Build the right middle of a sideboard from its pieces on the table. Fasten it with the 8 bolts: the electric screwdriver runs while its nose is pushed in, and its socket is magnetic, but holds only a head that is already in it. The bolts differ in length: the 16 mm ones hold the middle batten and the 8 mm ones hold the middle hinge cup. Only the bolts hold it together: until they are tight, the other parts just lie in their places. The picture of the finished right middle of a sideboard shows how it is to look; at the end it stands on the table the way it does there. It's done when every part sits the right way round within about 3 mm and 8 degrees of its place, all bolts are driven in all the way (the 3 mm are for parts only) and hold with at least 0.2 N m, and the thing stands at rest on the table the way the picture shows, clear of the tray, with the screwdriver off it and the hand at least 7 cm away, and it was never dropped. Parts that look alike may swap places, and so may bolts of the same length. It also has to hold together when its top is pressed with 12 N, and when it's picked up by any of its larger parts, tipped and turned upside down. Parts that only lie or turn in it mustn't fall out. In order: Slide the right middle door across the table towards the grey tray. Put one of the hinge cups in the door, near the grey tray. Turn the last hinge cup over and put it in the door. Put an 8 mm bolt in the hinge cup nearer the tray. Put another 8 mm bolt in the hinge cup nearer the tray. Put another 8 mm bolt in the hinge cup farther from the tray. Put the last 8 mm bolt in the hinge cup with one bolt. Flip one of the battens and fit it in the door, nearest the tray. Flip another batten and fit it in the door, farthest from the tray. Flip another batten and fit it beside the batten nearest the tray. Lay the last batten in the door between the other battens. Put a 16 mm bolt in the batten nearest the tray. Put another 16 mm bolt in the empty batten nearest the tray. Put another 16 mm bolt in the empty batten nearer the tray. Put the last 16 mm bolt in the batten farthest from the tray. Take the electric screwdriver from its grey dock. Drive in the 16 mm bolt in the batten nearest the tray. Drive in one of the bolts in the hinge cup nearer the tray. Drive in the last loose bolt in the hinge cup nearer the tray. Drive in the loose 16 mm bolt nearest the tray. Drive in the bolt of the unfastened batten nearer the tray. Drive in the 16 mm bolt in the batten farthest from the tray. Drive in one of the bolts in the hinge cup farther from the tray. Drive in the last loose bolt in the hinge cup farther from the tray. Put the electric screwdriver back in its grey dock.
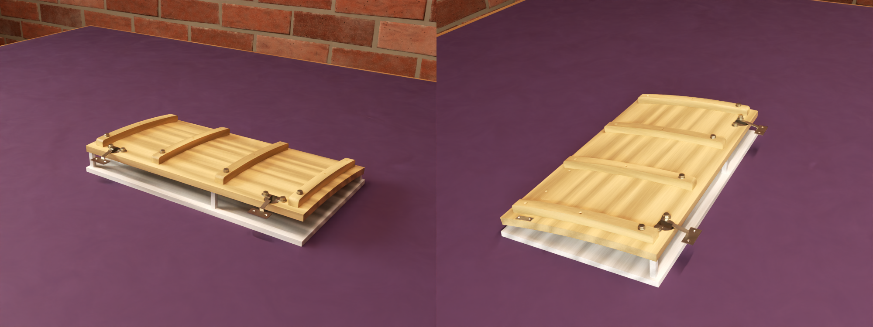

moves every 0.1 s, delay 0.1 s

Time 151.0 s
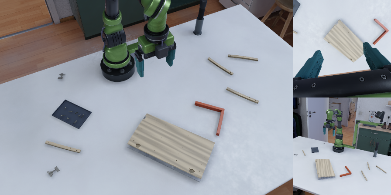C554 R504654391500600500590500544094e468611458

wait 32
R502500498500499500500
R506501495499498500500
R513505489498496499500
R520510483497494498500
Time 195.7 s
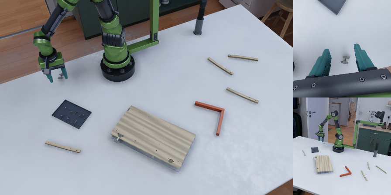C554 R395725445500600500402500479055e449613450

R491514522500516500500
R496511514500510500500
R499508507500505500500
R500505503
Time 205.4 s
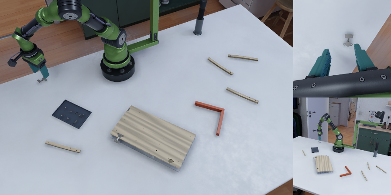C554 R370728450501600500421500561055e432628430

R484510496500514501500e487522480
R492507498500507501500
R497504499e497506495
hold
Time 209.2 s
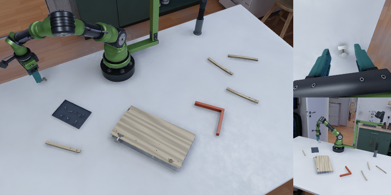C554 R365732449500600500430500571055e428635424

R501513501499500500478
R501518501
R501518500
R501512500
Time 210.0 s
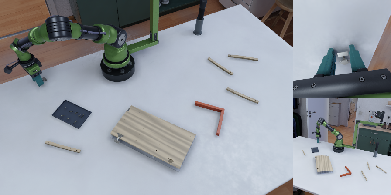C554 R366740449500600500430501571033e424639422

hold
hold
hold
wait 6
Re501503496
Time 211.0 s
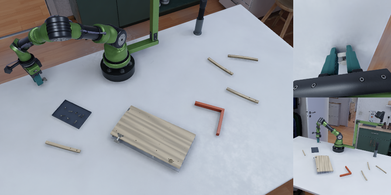C554 R366740449500600500430501571022e424639422

hold
hold
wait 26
R500499500
R500497500
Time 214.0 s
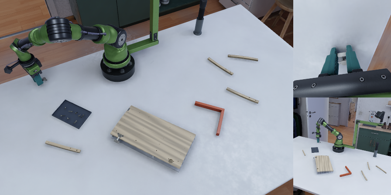C554 R366740449500600500430501571022e424639422

R501495499500499500500e505500496
R505490495500497500500
R510484490500494500500
R517480482500491500500
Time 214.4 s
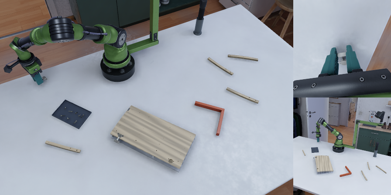C554 R368736447500600499426500567022e429637421

R523479476500488500500
R529482470499484500500
R533486465498482501500
R535489463496482502500
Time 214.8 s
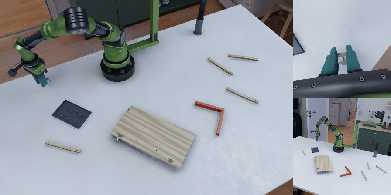C554 R380727433499600498413500549022e445628423

R536491463493482502500
R535492461490481503500
R535493459487481503500
R535494460486481502500
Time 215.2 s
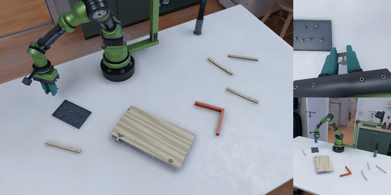C554 R396724416496598483402500522022e459619434

R535495460486481501500
R536496460485481500500
R537496461485481499500
R537496461485481498500
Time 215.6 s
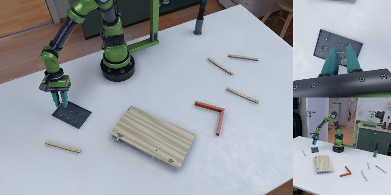C554 R412722398504592461400501492022e460614444

R538497460485481497500
R538498459485481496500
R538498459485481495500
R539498461486481494500
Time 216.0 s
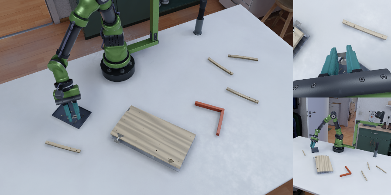C554 R429721380522581445407500463022e458616440

R540498462486481493500
R539500462487481492500
R538501462488481491500
R539500462488481490500
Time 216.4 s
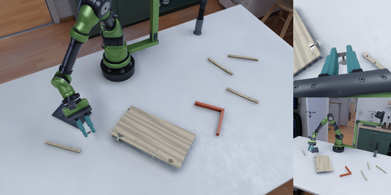C554 R446721363547566441422500437022e457622428

R540500463489481489500
R539503464490481488500
R539505465491481488500
R537507467492483488500
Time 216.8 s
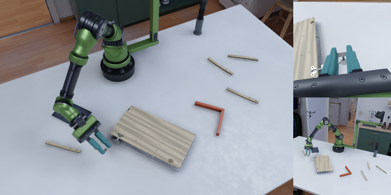C554 R464721347573547451444500417022e453634414

R534509469493486488500
R530511472495490489500
R525512477496494490500
R518512482497497492500
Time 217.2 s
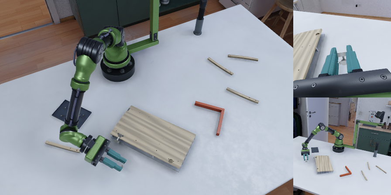C554 R478725334587530461459500409022e451650403

R512512487498499495500
R507510493499500497500
R504507497
R501503498
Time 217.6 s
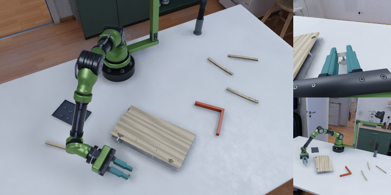C554 R482729330589524461460500408022e450657400

hold
R500501500
hold
R500501500500500500507
R499501501
R498502501
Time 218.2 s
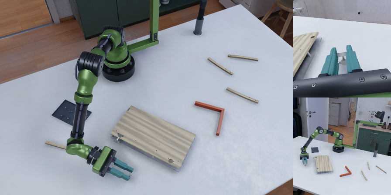C554 R482730330589524461460500408022e450657400

R497504501
R496506502
R495505502
R495504502
